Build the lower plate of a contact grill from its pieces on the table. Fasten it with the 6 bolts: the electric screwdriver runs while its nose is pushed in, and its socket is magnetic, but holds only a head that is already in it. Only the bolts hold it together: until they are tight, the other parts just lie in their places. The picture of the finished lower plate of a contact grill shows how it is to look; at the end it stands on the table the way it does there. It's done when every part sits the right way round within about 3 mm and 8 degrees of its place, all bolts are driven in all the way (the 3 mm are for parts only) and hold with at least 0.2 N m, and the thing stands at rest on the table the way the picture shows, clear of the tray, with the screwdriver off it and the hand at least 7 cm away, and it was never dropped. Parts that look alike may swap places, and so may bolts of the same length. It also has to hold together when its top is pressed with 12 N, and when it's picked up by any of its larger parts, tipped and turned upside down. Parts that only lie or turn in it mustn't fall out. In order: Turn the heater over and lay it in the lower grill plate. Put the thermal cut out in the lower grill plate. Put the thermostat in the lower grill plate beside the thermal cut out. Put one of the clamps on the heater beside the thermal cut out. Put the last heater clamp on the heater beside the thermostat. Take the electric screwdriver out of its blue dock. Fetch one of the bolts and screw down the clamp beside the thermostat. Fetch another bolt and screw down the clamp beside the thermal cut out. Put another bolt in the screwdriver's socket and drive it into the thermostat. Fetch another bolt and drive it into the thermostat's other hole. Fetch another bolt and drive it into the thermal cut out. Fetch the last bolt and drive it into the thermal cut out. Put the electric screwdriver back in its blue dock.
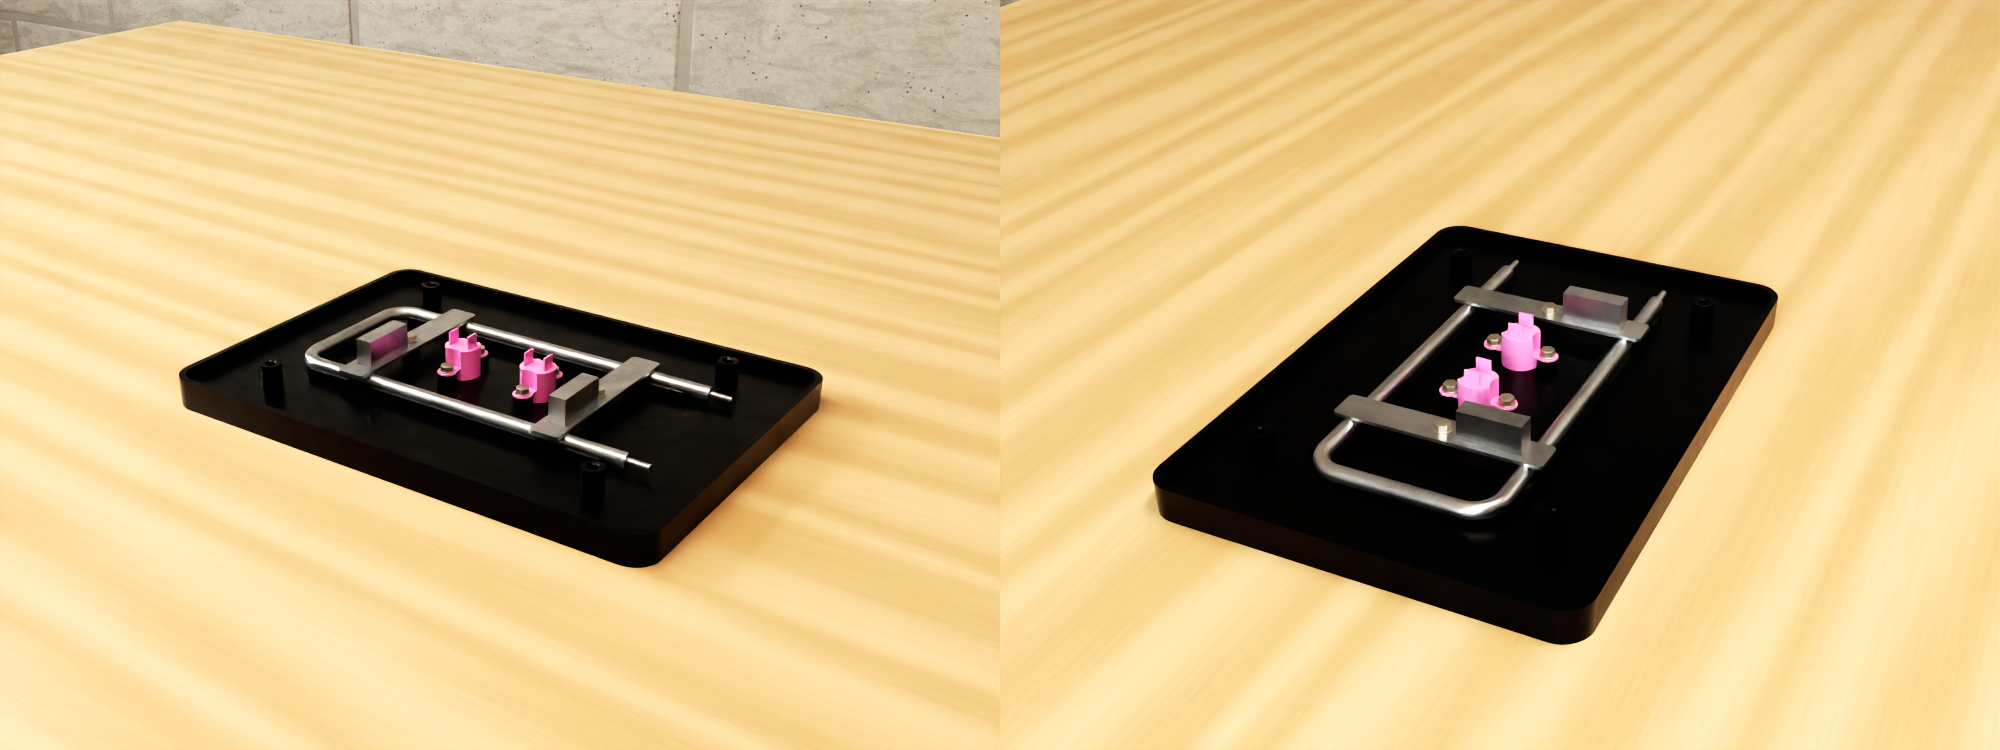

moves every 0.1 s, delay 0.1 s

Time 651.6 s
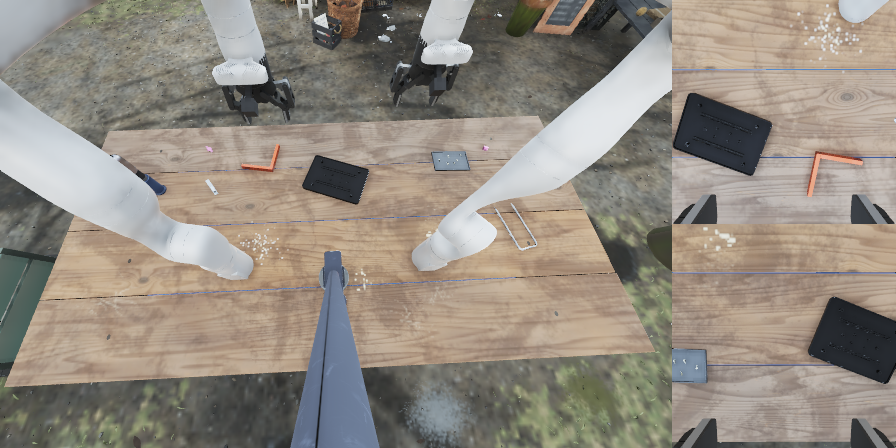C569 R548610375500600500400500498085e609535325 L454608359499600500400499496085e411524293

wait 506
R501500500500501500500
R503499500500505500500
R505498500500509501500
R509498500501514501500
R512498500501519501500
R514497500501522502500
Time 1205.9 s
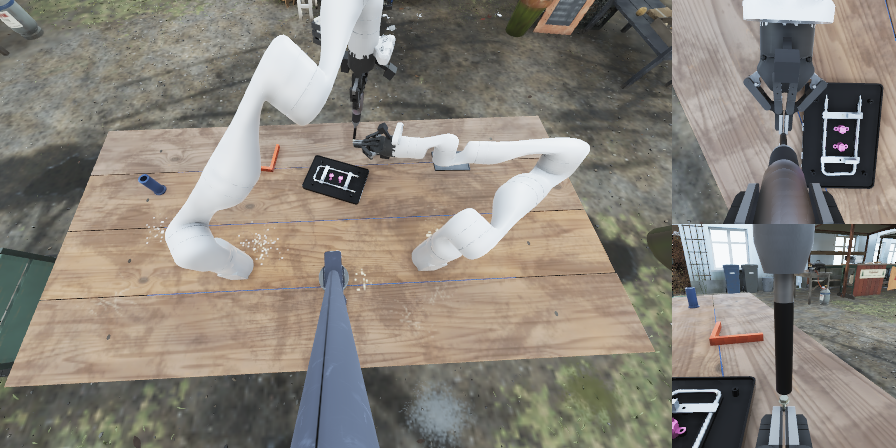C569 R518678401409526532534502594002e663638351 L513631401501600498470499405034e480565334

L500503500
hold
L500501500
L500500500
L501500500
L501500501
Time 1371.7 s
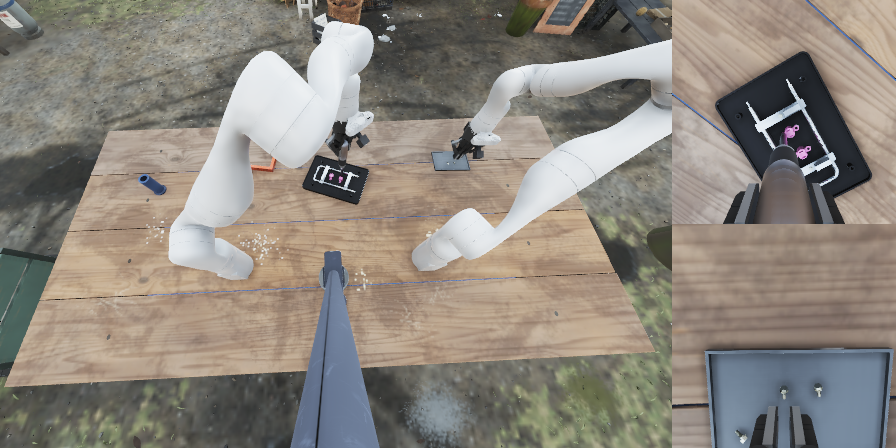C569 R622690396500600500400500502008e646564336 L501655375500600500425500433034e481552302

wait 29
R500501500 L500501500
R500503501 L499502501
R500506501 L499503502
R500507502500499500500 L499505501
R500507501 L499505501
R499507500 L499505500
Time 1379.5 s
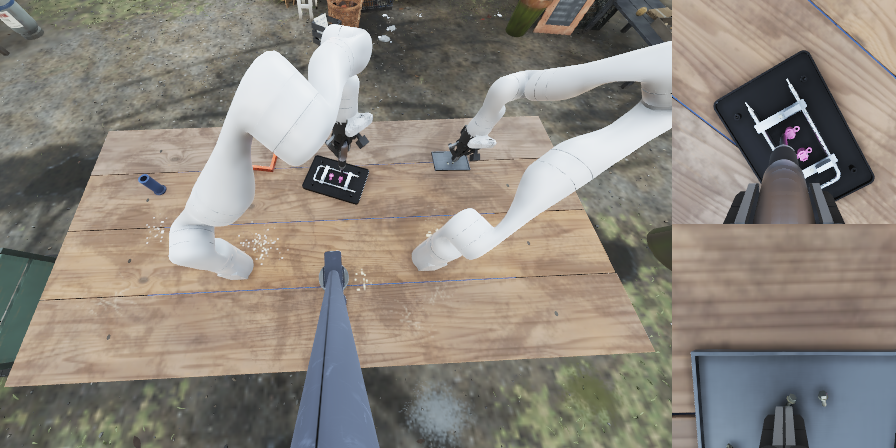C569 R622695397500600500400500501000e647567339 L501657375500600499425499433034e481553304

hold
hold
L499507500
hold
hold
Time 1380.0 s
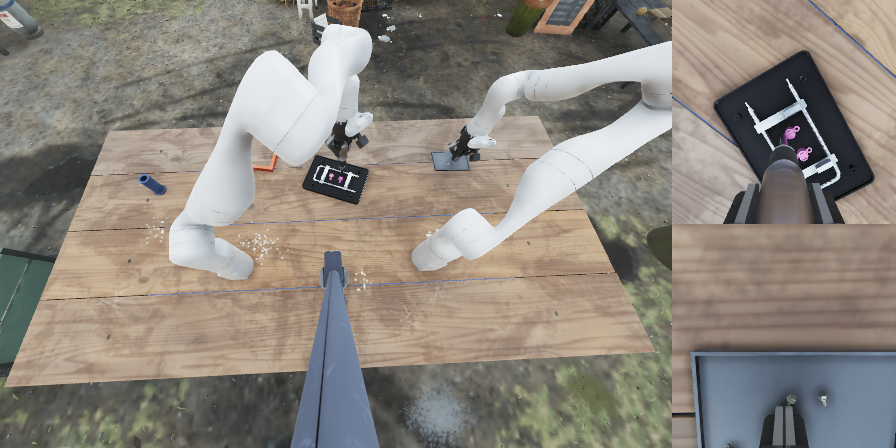C569 R622695397500600500400500501000e647567339 L501657375500600499425499434034e481553304

hold
L499508499
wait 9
R500500500500500500514
R500500500500500500508
hold
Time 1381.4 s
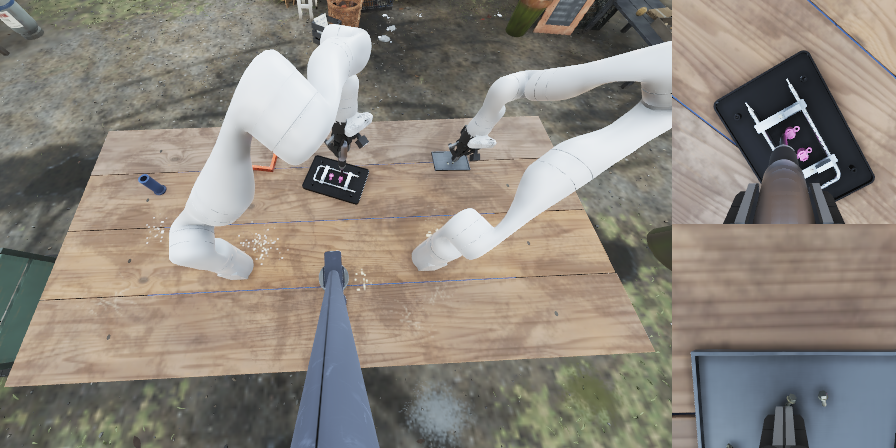C569 R622695397500600500400500501000e647567339 L501657375500600499425499434034e481553304

hold
hold
R500498500
R500495500
R501493500
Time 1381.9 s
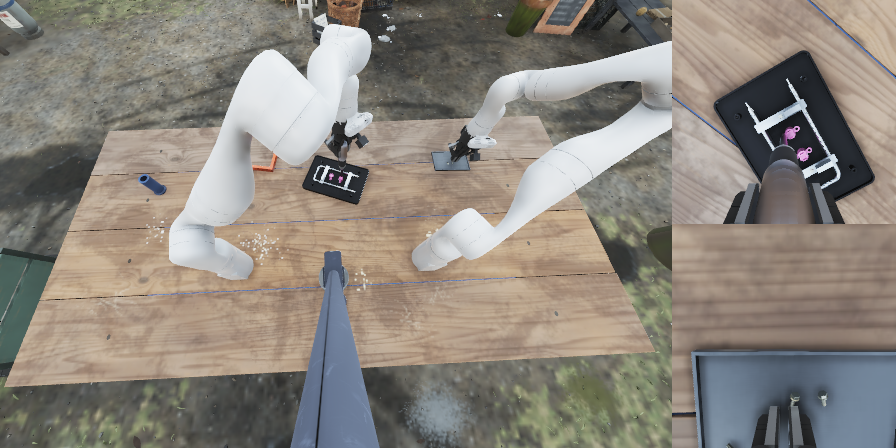C569 R622695397500600500400500501006e647567339 L501657375500600499425499434034e481553304

R501493500
R500493500
R500493500
R500495500
R500497500
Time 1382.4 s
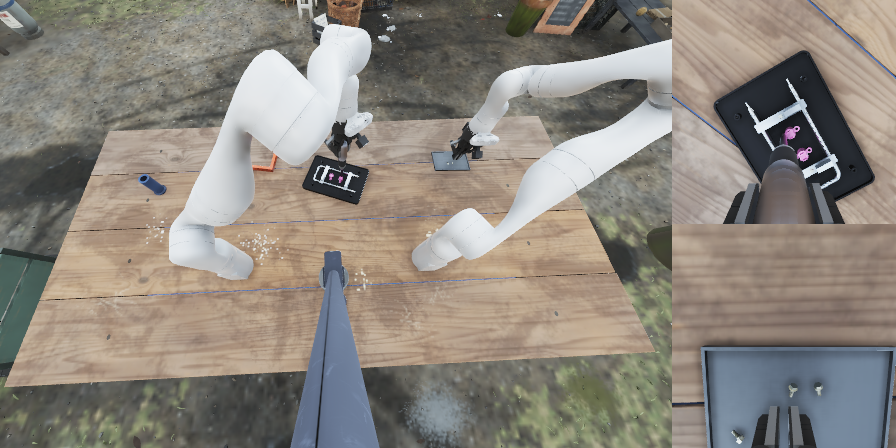C569 R622691396500600500400500501006e646565337 L501657375500600499425499434034e481553304

hold
R500499501
hold
R500500500
hold
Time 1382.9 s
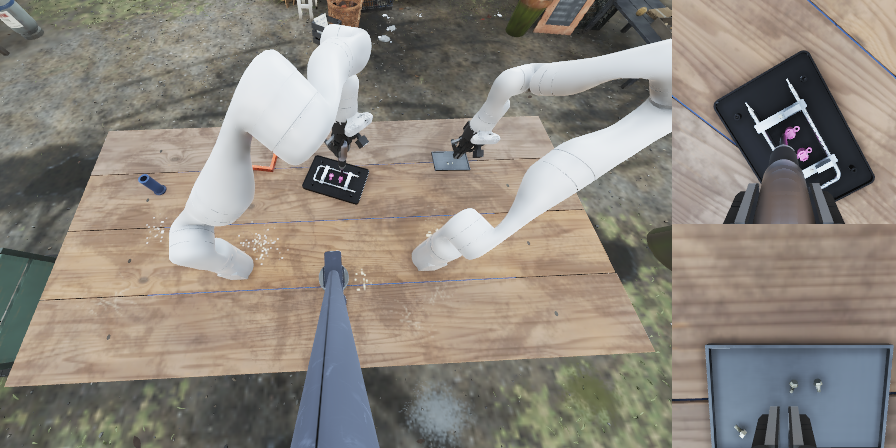C569 R622690397500600500400500501006e646564337 L501657375500600499425499434034e481553304

hold
hold
hold
hold
hold
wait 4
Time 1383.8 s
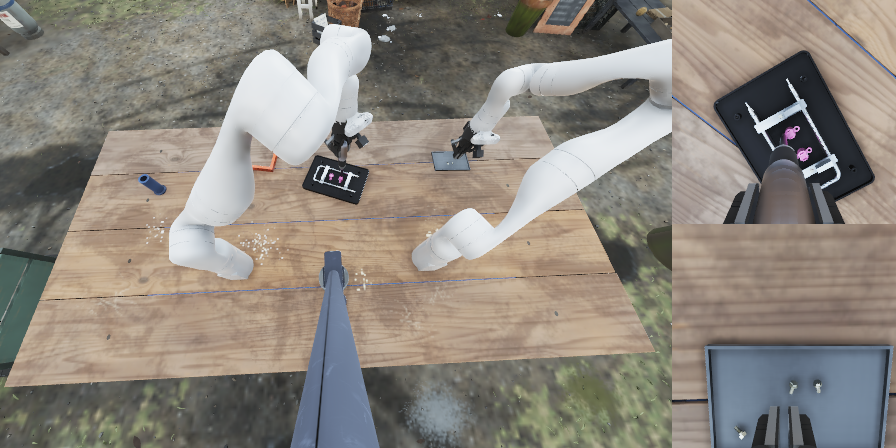C569 R622690397500600500400500501006e646564337 L501657375500600499425499434034e481553304

hold
hold
hold
hold
hold
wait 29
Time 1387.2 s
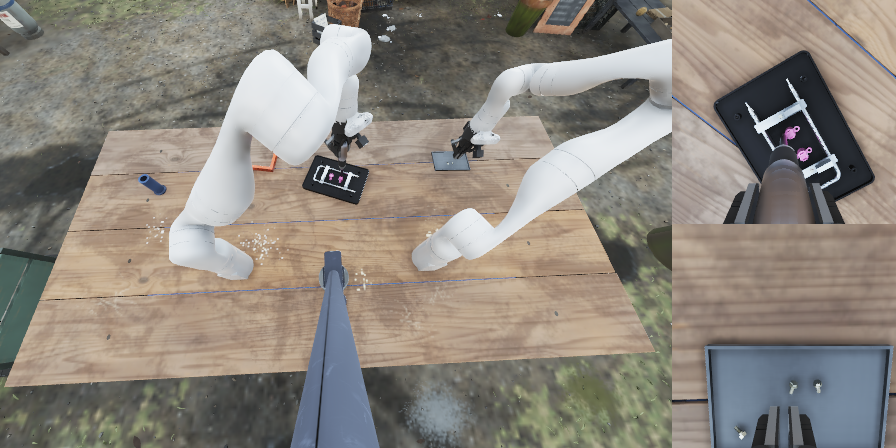C569 R622690397500600500400500501006e646564337 L501657375500600499425499434034e481553304

hold
hold
hold
hold
hold
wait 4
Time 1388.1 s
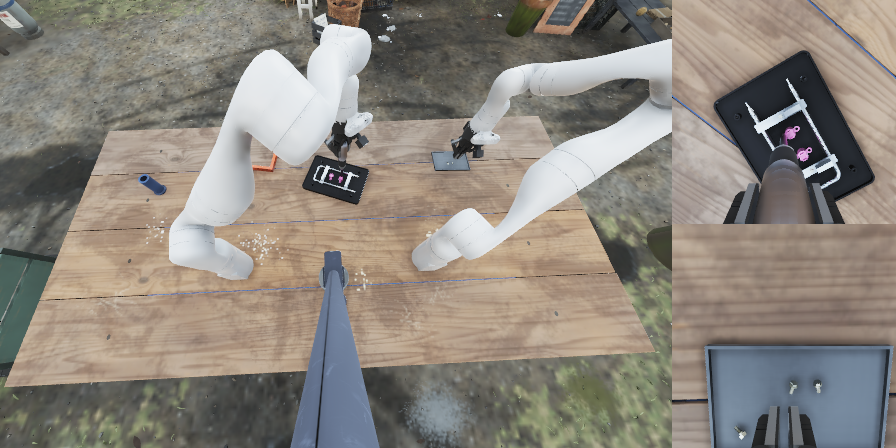C569 R622690397500600500400500501006e646564337 L501657375500600499425499434034e481553304

hold
hold
hold
hold
hold
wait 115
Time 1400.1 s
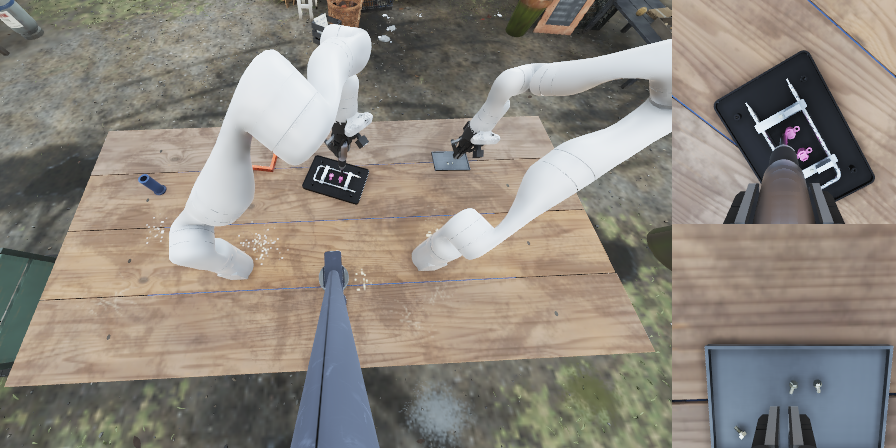C569 R622690397500600500400500501006e646564337 L501657375500600499425500434034e481553304

hold
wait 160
R499502500500504500503
R498504499500510500500
R497506498500515499500
R498506498500516499500
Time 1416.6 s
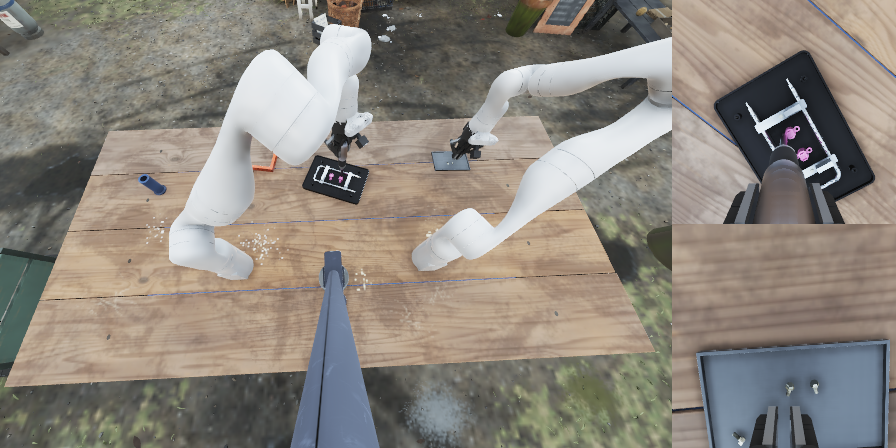C569 R622692396500600500401500510008e645564338 L501657375501600499425500434034e481552304

R498506500500513500500
R500506499
R500507500
R499506499
R499505500
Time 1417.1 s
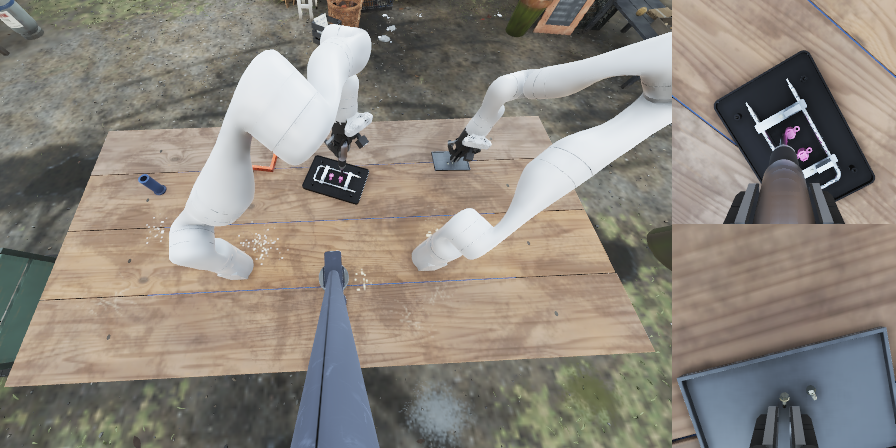C569 R621695396500600500403500525008e643564340 L501657375501600499425500434034e481552304

R500504499
hold
hold
R500501500500500500495
hold
hold
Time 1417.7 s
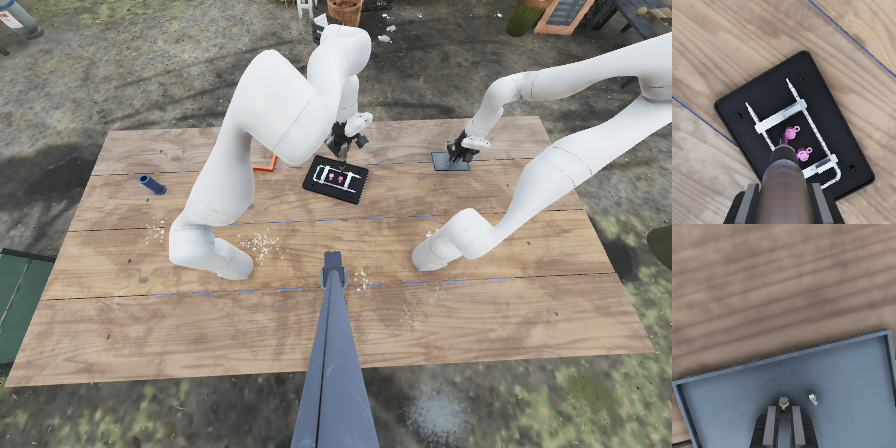C569 R621696396500600500403500525008e643564341 L501657375501600499425500434034e481552304

hold
hold
hold
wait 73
R499498500 L499504499
R498491500 L499496499
